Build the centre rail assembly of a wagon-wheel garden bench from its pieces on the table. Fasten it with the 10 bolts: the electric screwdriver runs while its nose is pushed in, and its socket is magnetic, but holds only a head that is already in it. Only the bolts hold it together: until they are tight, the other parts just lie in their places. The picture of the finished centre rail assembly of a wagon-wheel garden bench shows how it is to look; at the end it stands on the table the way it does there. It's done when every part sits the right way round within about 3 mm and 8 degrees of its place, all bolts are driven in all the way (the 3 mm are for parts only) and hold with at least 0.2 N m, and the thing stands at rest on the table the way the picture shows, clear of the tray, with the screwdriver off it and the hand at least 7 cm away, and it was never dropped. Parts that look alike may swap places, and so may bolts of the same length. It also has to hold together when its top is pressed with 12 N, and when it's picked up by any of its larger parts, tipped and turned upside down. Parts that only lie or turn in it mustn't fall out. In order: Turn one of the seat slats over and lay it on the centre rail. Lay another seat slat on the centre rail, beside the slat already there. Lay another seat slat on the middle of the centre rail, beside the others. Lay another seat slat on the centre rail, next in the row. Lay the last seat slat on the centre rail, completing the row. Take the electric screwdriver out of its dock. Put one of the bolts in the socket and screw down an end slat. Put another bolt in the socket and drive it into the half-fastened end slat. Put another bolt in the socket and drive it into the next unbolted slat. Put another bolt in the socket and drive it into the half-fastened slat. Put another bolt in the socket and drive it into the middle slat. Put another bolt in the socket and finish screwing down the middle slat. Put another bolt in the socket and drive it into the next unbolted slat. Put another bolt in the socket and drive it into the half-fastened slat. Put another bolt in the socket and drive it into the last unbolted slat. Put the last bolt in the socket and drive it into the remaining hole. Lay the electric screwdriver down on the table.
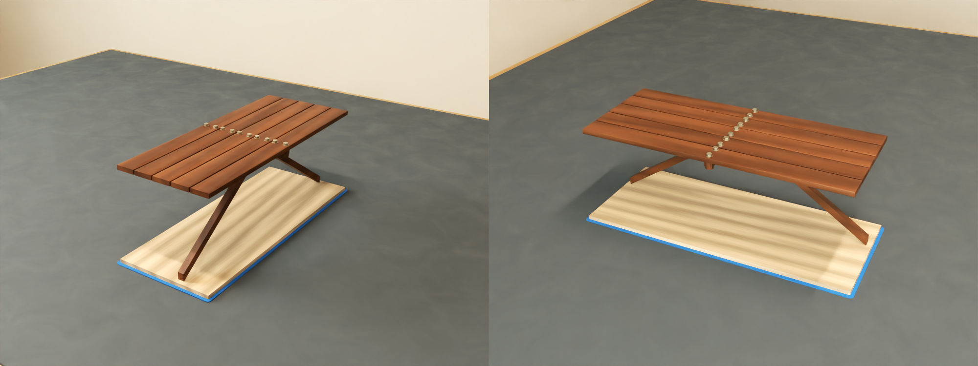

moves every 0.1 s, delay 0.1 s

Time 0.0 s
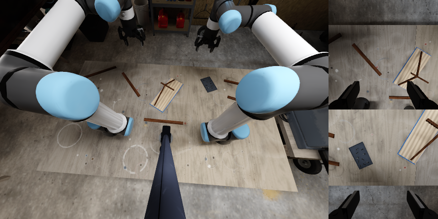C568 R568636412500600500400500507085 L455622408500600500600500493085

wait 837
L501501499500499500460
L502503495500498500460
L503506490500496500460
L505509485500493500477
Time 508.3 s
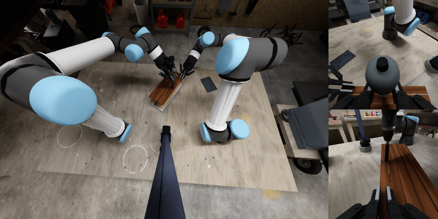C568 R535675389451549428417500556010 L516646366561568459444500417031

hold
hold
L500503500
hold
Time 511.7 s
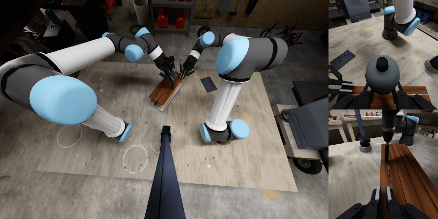C568 R535675389451549428417500556010 L516646366561568459444500417031

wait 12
L500501499
L500499499
L500498500
L500497500
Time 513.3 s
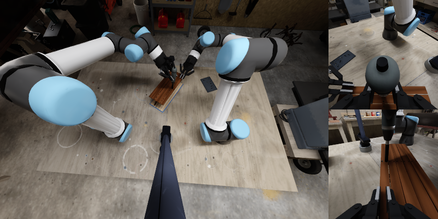C568 R535675389451549428417500556010 L516646366561568459444500417031

L500495500
L500492500
L500491500
R501502500 L500491500
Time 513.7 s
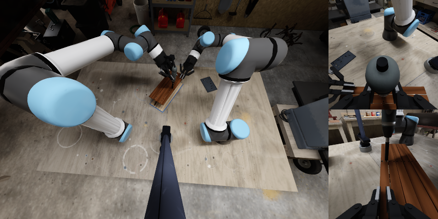C568 R535675389451549428417500556010 L516644366561568459444500417031

R502499502
R504495505 L500497500
R506489509500500500500
R508485512
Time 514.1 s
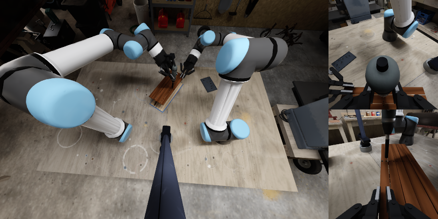C568 R537673391451549428417500556010 L516642365561568459444500417031

R512486514502498501500
R516488513504495501500
R519496510507491501500
R520503506509488501500
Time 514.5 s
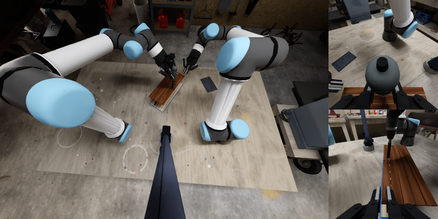C568 R542668396454552428415496552010 L516642365561568459444500417031

R520508502510486502500
R520509502511486502500
R520510502512486502500
R520510502512486501500
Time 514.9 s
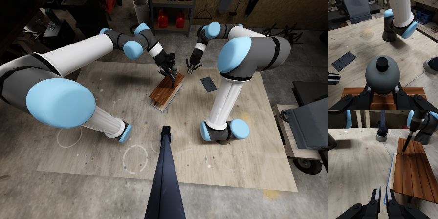C568 R552672397468564430406485530010 L516642365561568459444500417031

R520509502512486501500
R520509502512486501500
R520510502512485501500
R520509502512485501500
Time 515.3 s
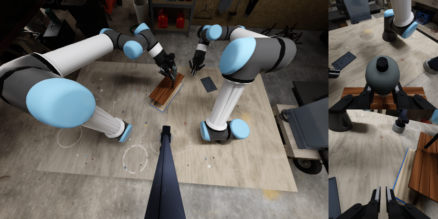C568 R561676398480575436402480507010 L516642365561568459444500417031

R520509502512486502500
R520509502512486502500
R520510502512486501500
R519509502513486501500
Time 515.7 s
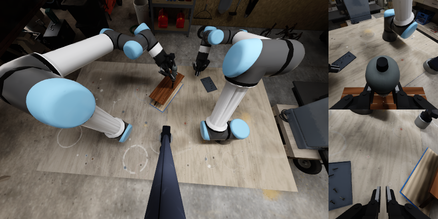C568 R570680399490584447404478483010 L516642365561568459444500417031

R519509502512486501500
R520509502512486501500
R520509502512486502500
R519508502512486502500
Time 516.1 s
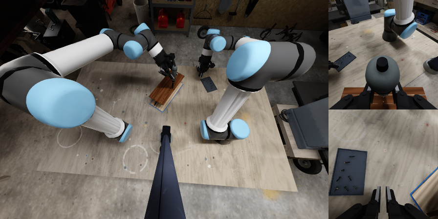C568 R578684400497592461411480459010 L516642365561568459444500417031

R519509502513486501500
R520509502513486501500
R519509502512486502500
R519509503512486502500
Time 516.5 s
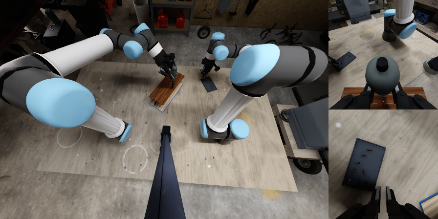C568 R587688401500598478422487439010 L516642365561568459444500417031

R519509503512487501500
R519508502512487501500
R516510502510488501500
R514512502509490501500
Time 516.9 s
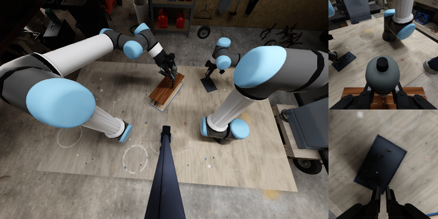C568 R595692402501600495436496423010 L516642365561568459444500417031

R509517501506494501500
R504521500503497500500
R501519499501499500500
R500513500
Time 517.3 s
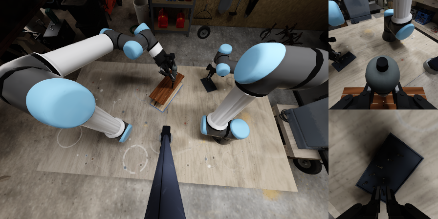C568 R597699402500600500441500419010 L516642365561568459444500417031

R500507500
hold
hold
hold
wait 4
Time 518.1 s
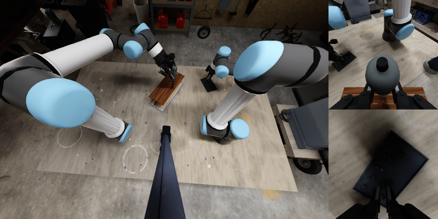C568 R597702402500600500441500419010 L516642365561568459444500417031

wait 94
R500501500500501500500
R500502500500504500500
R500504500500506500500
R500505500500506500500
R500506500500504500500
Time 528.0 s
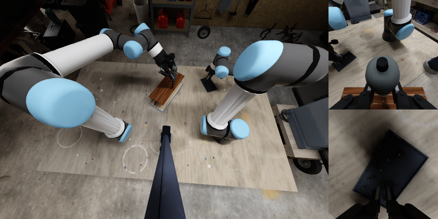C568 R597703402500600500436500423010 L516642365561568459444500417031

R500506500500502500500
R500505500
R500504500
R500503500
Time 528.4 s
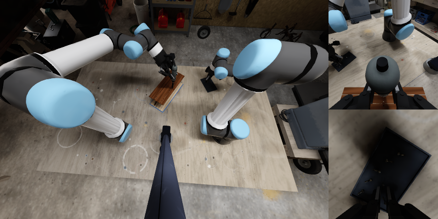C568 R597705402500600500434500425010 L516642365561568459444500417031

hold
R500501500500500500490
hold
R500498500
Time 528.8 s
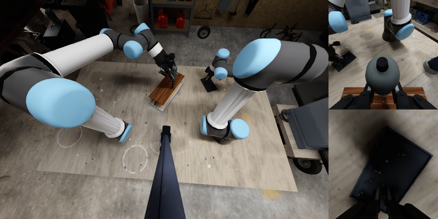C568 R597706402500600500434500425002 L516642365561568459444500417031

R500501500
hold
R500501500
hold
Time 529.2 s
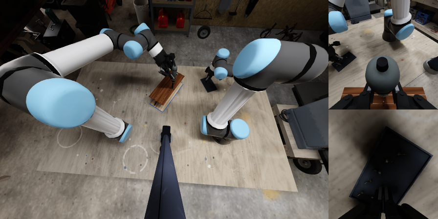C568 R597706402500600500434500425002 L516642365561568459444500417031

hold
hold
hold
hold
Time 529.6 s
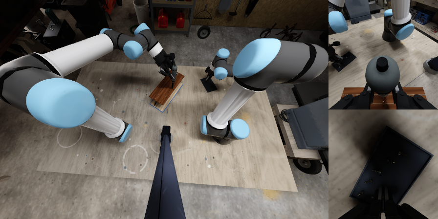C568 R597706402500600500434500425002 L516642365561568459444500417031

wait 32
R500497500 L500496500
R500493500 L501492500
R500486500 L506491503501498500500
R500480501 L512492506501496500500
R501473501 L520492509500494499500
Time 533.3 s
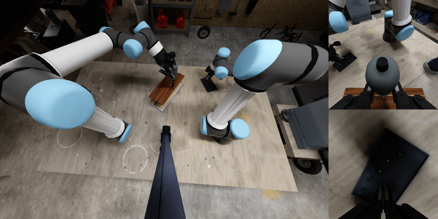C568 R597701402500600500434500425002 L518639366561569461445501416031

R501468500 L526493512500493499500
R498465498494506501500 L531493514500491500500
R495463497486513502500 L535492517500489500500
R494472496479519503500 L538490519501488499500
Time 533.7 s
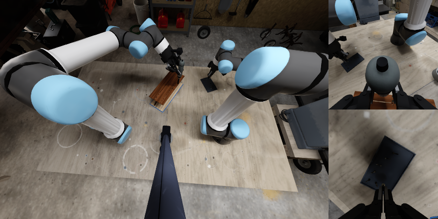C568 R597688402499600495429496429002 L530636372565569468455500411031

R493484495475523503500 L540489519501487498500
R492493495473525504500 L542488519501487498500
R492495496473525504500 L542488519501487499500
R492495497473526504500 L541488519500487499500
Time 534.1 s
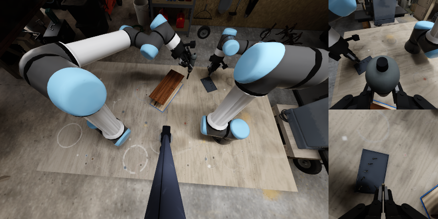C568 R594681400488592464411473462002 L548632380570569480472501404031

R492493497473526504500 L540489519500487499500
R492493497473526505500 L535493517501489499500
R493494497473526505500 L531497515501491499500
R492495498473526505500 L524503512
